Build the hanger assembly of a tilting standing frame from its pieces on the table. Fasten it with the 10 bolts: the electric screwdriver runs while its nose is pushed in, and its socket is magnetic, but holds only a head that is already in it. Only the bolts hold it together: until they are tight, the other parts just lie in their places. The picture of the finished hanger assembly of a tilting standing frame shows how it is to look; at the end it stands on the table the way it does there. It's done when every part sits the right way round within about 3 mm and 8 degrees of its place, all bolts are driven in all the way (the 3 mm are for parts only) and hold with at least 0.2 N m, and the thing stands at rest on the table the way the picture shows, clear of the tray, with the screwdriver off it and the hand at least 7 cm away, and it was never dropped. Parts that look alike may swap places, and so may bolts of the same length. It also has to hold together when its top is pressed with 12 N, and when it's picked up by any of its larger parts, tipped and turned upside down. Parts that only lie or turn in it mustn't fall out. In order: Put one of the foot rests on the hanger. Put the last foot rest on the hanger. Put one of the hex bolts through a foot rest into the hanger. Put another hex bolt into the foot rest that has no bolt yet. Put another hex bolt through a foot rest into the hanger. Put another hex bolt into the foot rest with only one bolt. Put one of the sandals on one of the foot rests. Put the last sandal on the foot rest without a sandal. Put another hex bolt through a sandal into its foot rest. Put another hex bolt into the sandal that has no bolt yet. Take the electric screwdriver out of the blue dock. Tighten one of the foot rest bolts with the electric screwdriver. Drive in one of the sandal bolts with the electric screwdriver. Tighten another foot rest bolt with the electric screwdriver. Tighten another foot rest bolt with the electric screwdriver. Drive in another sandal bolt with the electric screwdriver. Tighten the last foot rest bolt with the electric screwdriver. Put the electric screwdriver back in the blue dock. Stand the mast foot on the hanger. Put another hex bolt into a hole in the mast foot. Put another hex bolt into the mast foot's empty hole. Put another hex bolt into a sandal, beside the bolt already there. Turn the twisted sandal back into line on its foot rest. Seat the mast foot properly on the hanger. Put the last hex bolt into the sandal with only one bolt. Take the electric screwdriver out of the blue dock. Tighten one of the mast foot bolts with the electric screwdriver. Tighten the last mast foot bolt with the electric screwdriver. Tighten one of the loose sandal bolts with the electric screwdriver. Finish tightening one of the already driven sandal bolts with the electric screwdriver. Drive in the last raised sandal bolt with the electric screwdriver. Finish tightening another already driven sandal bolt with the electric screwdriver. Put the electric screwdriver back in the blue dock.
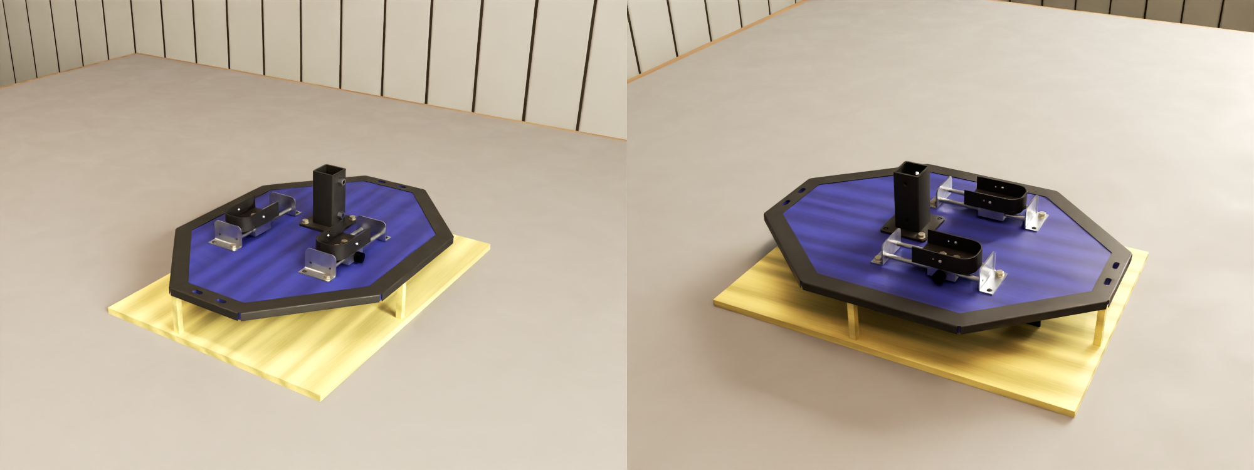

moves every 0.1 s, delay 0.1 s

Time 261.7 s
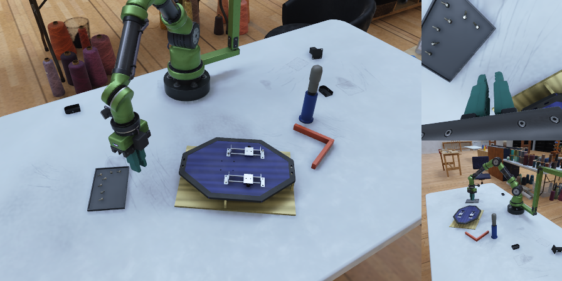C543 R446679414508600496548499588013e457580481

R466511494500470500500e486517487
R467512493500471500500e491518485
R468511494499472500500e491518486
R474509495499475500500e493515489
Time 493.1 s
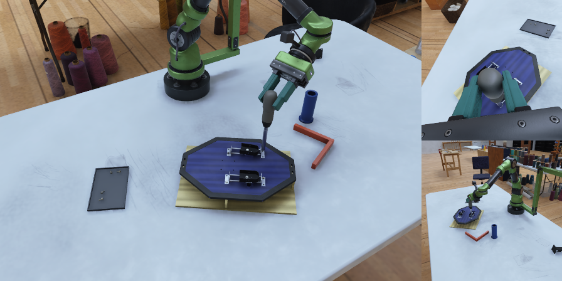C543 R532638431443557441428499569034e509573508

hold
hold
hold
R500503500
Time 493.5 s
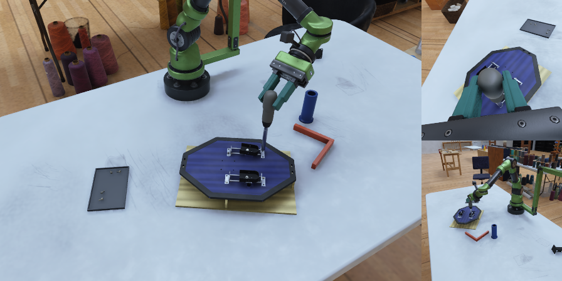C543 R532639431443557441428499569034e509573509

hold
hold
hold
R499503501
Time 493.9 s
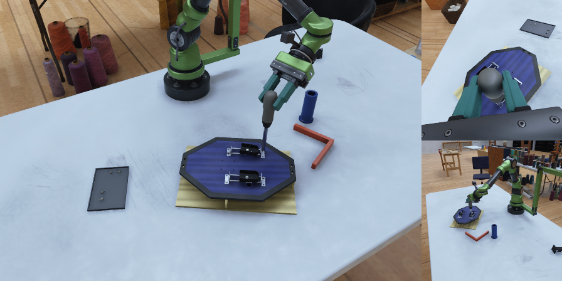C543 R532639431443557441428499569034e509573509

hold
hold
hold
R500504500
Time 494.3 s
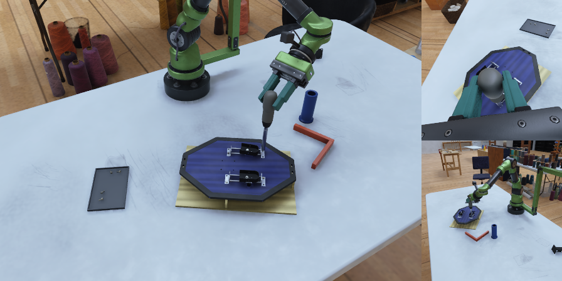C543 R532639431443557441428499569034e509573509

R500506500
hold
hold
R500504500
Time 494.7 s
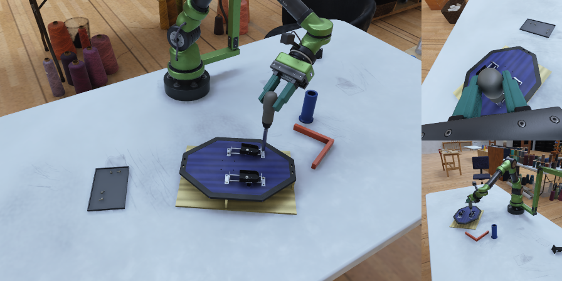C543 R532639431443557441428499569034e510574508

hold
R500502500
R499500500
R499499500
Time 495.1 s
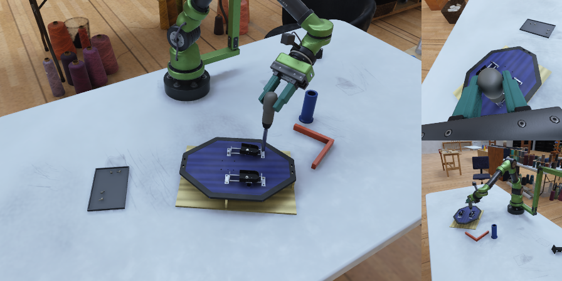C543 R532640431442557441428499569034e510574508

hold
hold
hold
hold
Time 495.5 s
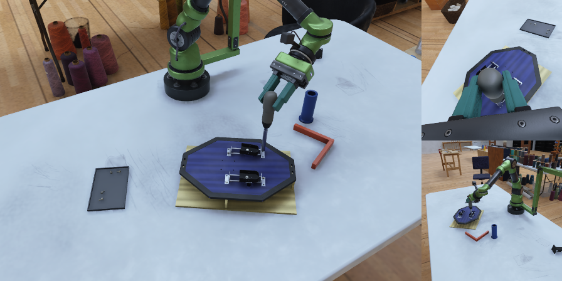C543 R532639431443557441428499569034e509573508

hold
hold
hold
R500502500
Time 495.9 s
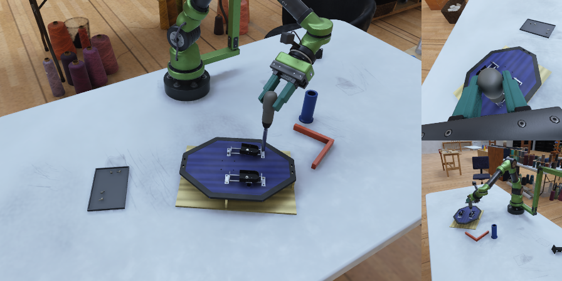C543 R532639431443557441428499569034e509573508

R500504501
R500506501
R500507501
R500507501
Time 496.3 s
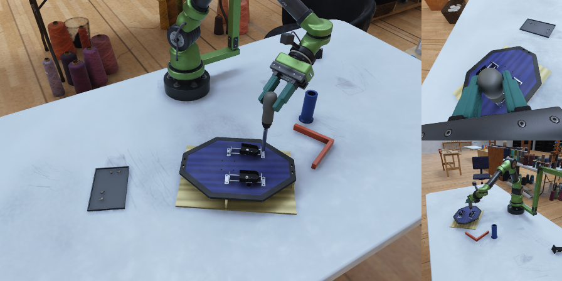C543 R532640431443557441428499569034e510574508

hold
hold
hold
hold
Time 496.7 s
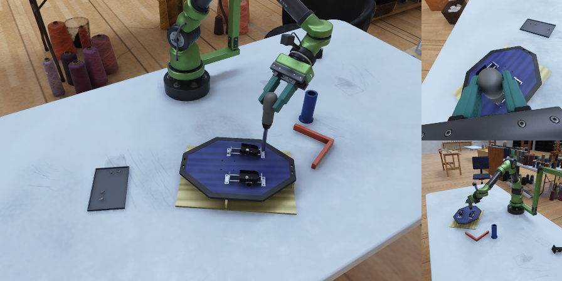C543 R532640431442556441428499569034e510574508

hold
hold
hold
hold
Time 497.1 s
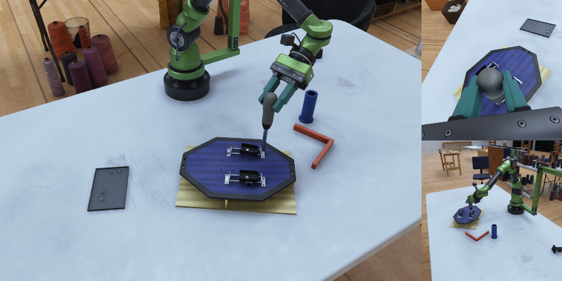C543 R532640431442556441428499569034e510574508

hold
hold
R499506500
hold
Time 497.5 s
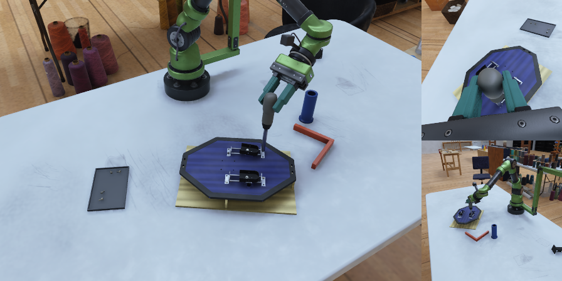C543 R532640431443556441428499569034e510574508

hold
R500505501
hold
hold
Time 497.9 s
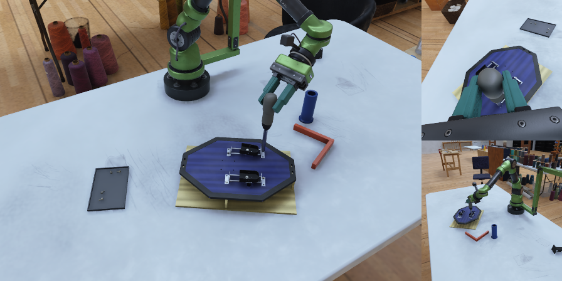C543 R532641431443557441428499569034e510574508

R499505500
hold
R499506501
hold
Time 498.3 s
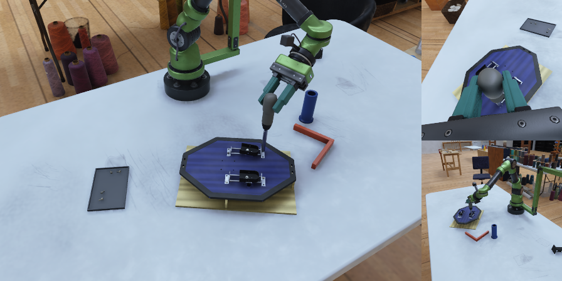C543 R532641431443557441428499569034e510574508

R500505501
hold
hold
R499506500
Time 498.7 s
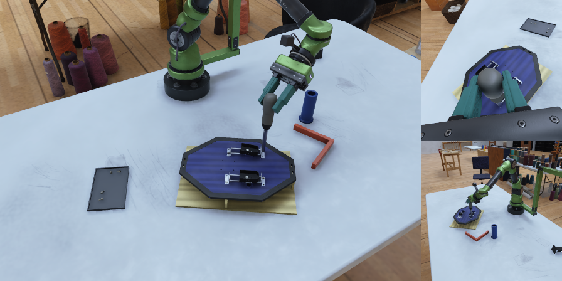C543 R532641431442556441428499569034e510574508

hold
hold
hold
hold
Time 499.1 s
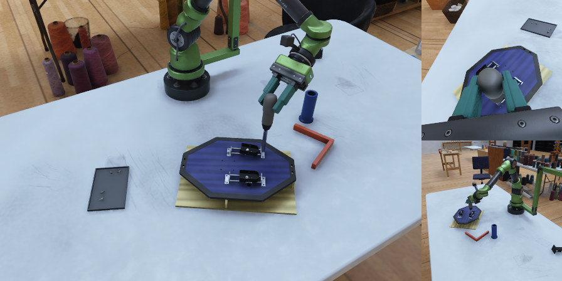C543 R532641431443557440427499569034e510574508

R500505501
hold
hold
hold
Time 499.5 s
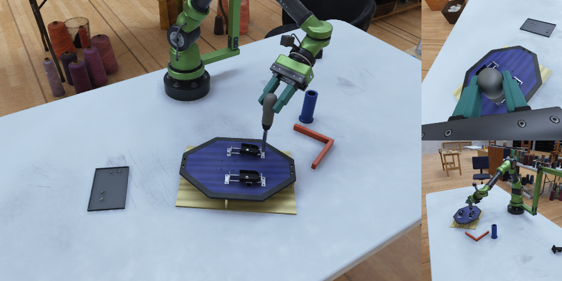C543 R532641431442556441428499569034e510574508

hold
Re503501504
hold
hold
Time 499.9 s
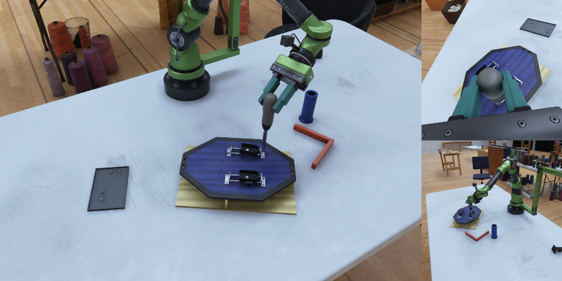C543 R532641431442556441428499569034e511574509

hold
hold
hold
hold
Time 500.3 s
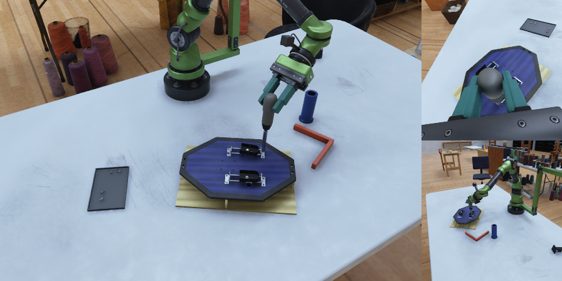C543 R532641431442556441428499569034e511574509

hold
hold
hold
hold
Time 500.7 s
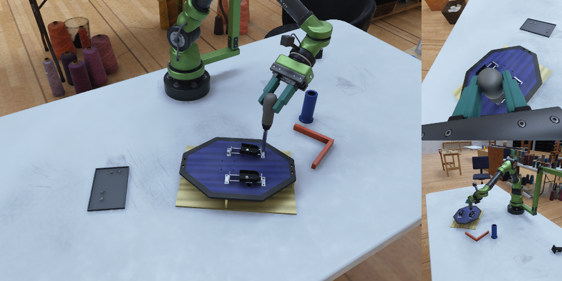C543 R532641431442556441428499569034e511574509

hold
hold
hold
hold
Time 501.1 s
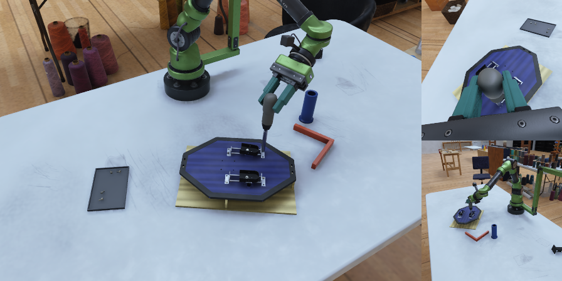C543 R532641431442556441428499569034e511574509

hold
hold
hold
hold
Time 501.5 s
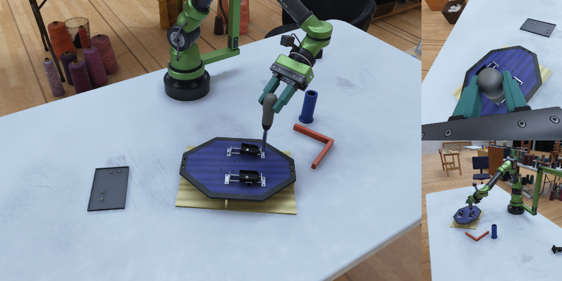C543 R532641431442556441428499569034e511574509

hold
hold
R500502500
R500494500
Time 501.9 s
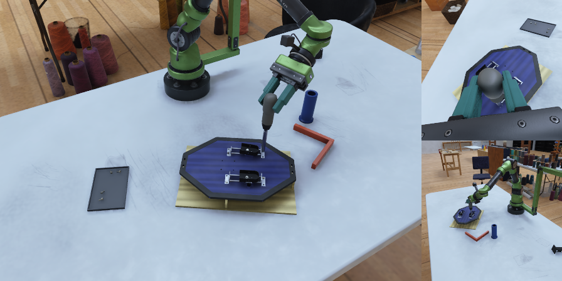C543 R532641431442556441428499569034e511574509

R498485500
R494479500
R486477499501500499500
R472484496500500499500
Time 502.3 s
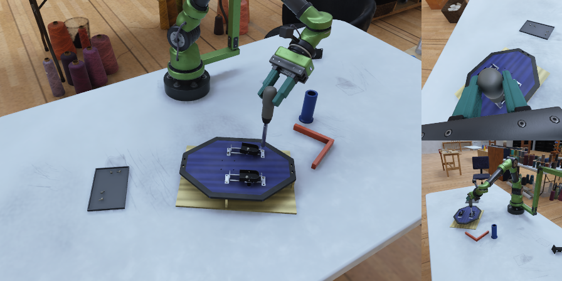C543 R530635431444558441428500569034e508572511

R469492494500500499500
R477502495
R488507498
R496505500
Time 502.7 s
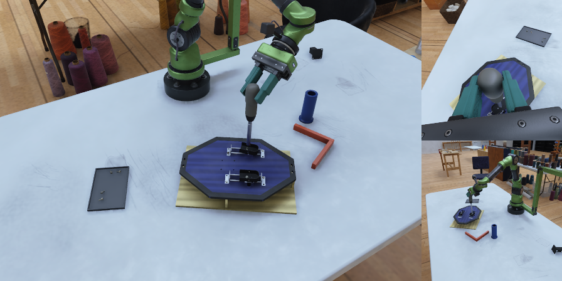C543 R519633429444559442428500569034e500568512

hold
R500500500
hold
hold
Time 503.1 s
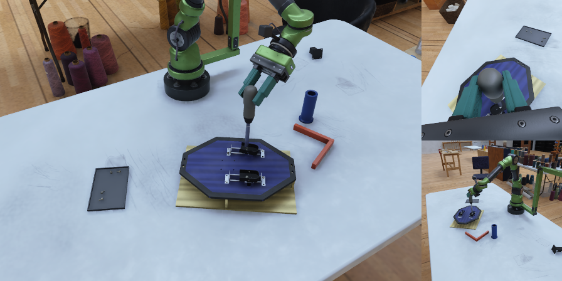C543 R519634429444559442428500569034e500568512

hold
hold
hold
hold
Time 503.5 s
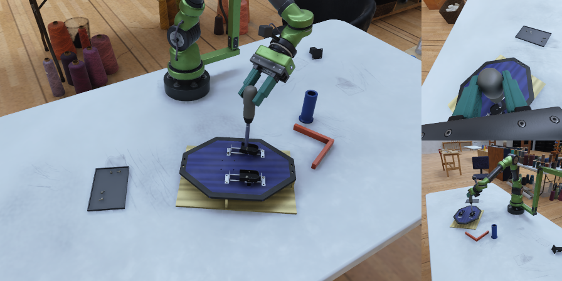C543 R519634429444559442428500569034e500568512

hold
hold
hold
hold
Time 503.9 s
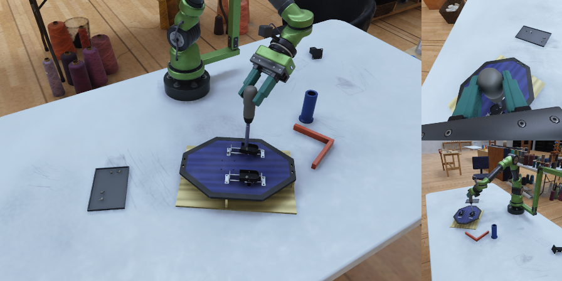C543 R519634429444559442428500569034e500568512

hold
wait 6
R502501499
R503503498
R502504498
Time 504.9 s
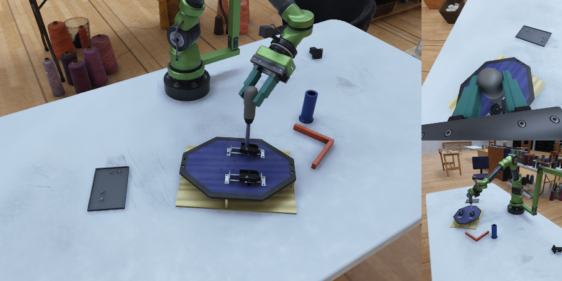C543 R519634429444559442428500569034e501568512

R500504499
R499503500
hold
R500501500
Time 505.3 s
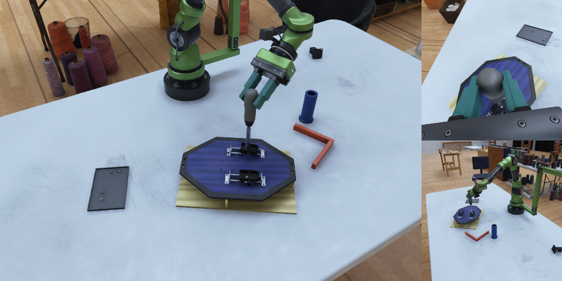C543 R519636428444559442428500569034e501569511

R501501499
R502501498500500500500
R503501499
hold
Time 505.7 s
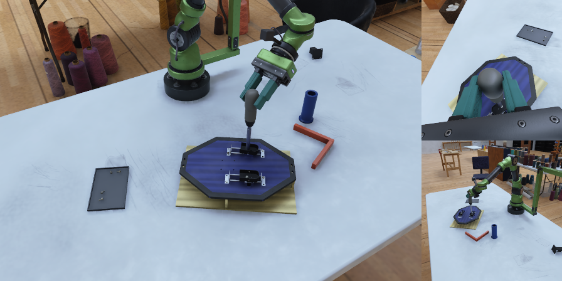C543 R520636428444559442428500569034e502569511

R502501502
R501501503
R500501504
R499501503
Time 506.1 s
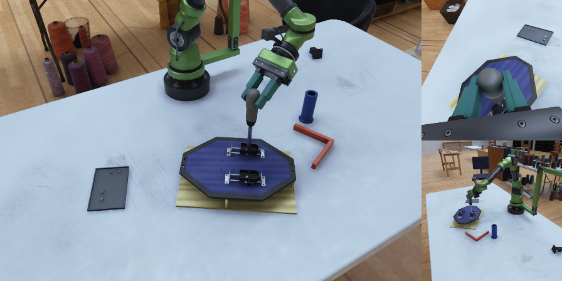C543 R521636429444558441428500569034e502569511

R498501501
R497502500
R497502499
R500501498
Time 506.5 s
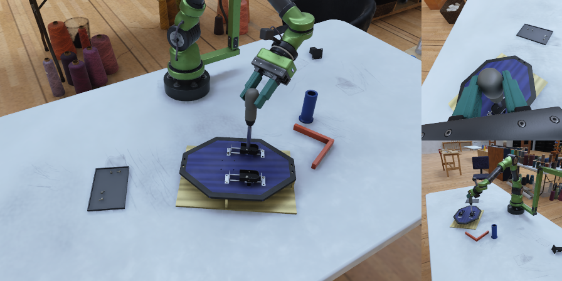C543 R520636429444559441428501569034e501569512

R502501498
hold
R500501500
hold
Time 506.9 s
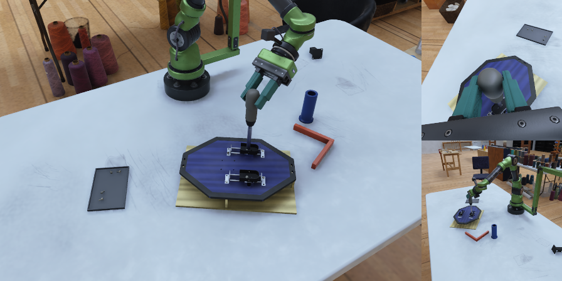C543 R520636429444559442428500569034e502569511

R500502500
R500502500
hold
hold
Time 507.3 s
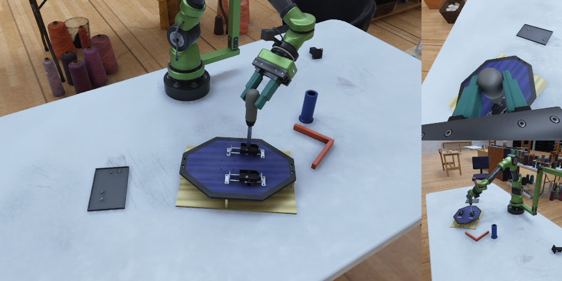C543 R520636429444559442428500569034e502569511

hold
hold
hold
R499500500
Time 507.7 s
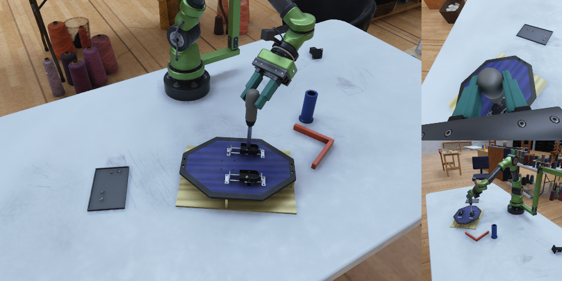C543 R520636429444559442428500569034e502569511

R499499499
hold
R501500499
R502501500
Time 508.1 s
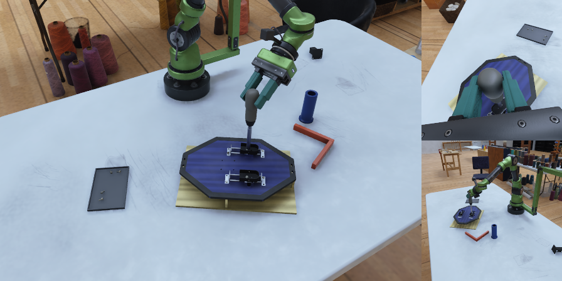C543 R520636429444559442428500569034e502569511

R502501500
R500501499
R499501498
R497501498
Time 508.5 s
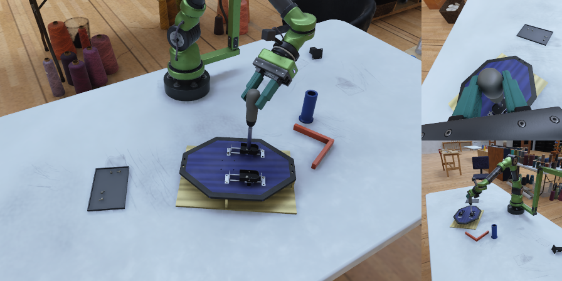C543 R520636428444559442428500569034e502569511

R497501500
R497501502
R498501503500500500500
R500502503
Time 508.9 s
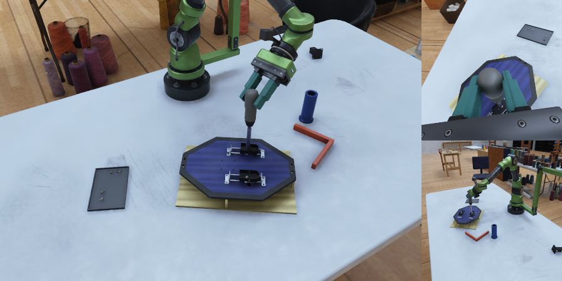C543 R520636428444559441428501569034e502569511

R502502503
R503502502
R503501500
R503501499
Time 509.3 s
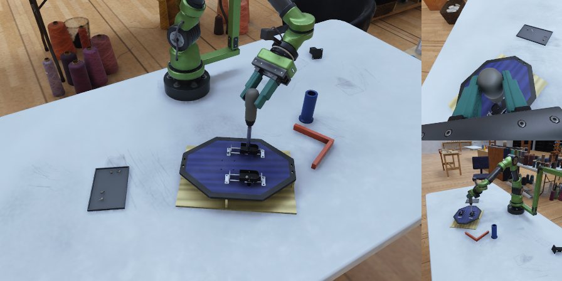C543 R520636429444558441428500569034e502569512

R502501498
R499502499
R497502500
hold
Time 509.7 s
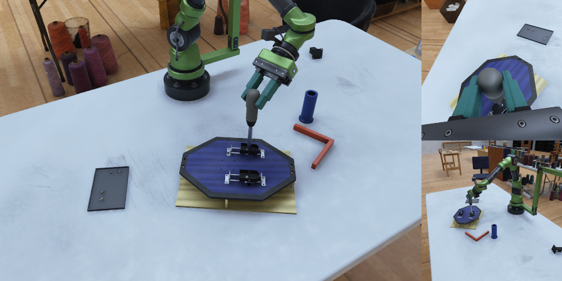C543 R520636429444559442428500569034e502569511

hold
R500502500
hold
hold
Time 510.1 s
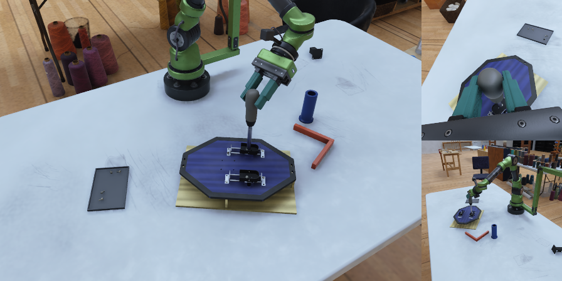C543 R520636429444559442428500569034e502569511

hold
hold
hold
hold
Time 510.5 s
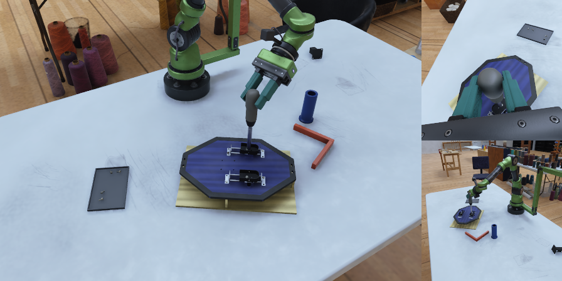C543 R520636429444559442428500569034e502569511

hold
R499500500
R499499499
hold
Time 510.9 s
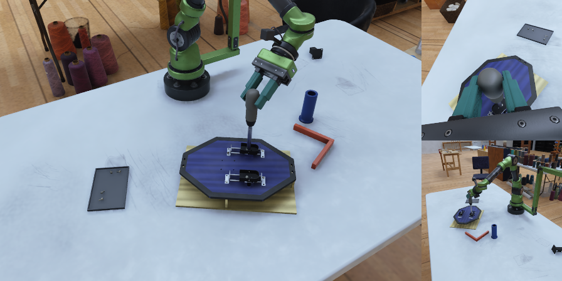C543 R520636429444559442428500569034e502569511

R500499499
R501500499
R502500500
R501500502
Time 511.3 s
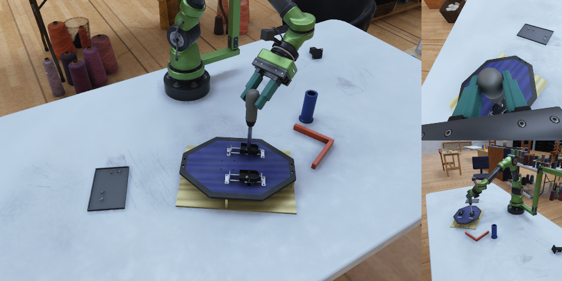C543 R520636428444559442428500569034e502569511

hold
R499500502
R498500502
R497500501
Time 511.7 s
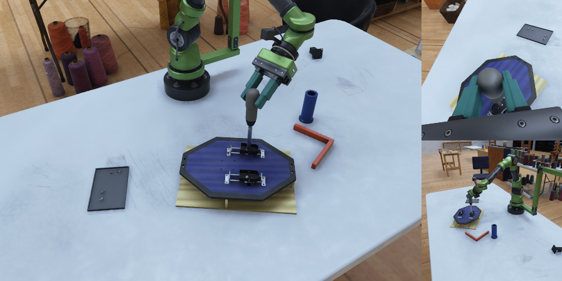C543 R520636429444559441428500569034e502569511

R497501499
R498501497
R500501497
R502501497
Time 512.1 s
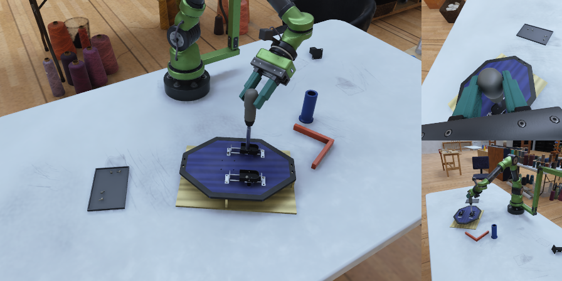C543 R519636428444559442428500569034e501569511

R503501498
R503501500
R503501502
R500501503
